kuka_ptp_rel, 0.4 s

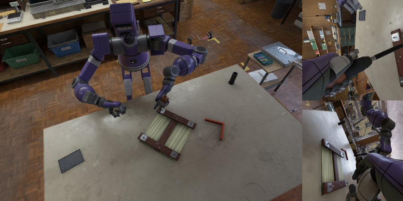R joints 66 44 -27 107 92 -62 -74, 540 -102 193, 54 33 -77, -19 94 27, 5, tips 17 33 107, 18 62 108, 6 44 74, -10 40 66. L joints 116 58 -76 115 52 -50 -24, 620 172 309, 79 27 -55, -31 95 3, 0, tips 65 -95 79, 21 -30 73, 5 -26 65, -11 -25 60. Torso joints 383. Base. Camera 1161 64 1119, -61 3 -79, 11 99 -5

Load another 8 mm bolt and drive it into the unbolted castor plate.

R: PTP_REL {A1 1.61, A2 2.62, A3 -2.06, A4 5.39, A5 -13.82, A6 0.41, A7 23.26}
R: GRIP(4.5)
L: PTP_REL {A1 -1.14, A2 10.50, A3 -1.33, A4 8.97, A5 -14.47, A6 -3.92, A7 7.66}
SET_torso({t1 -2.4})
